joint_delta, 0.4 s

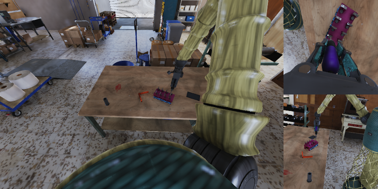R joints 143 27 -27 107 -7 -29 104, 593 -618 1032, -1 0 -100, 70 -72 0, 29. Torso joints 770. Base. Head -27 47. Camera 122 -39 1618, 61 -31 -73, -45 -89 0

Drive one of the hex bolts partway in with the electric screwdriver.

R504489488512529504561485 T501 B500500500
